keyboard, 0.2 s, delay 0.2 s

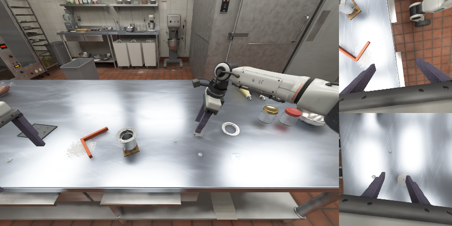R 133 405 442, -22 97 4, 18 0 98, 65. L -425 334 206, 0 100 1, 0 1 -100, 128. Base. Head 0 37. Camera 503, 0 61 79, 100 0 0

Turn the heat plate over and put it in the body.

R> d5 f19 w11 e3
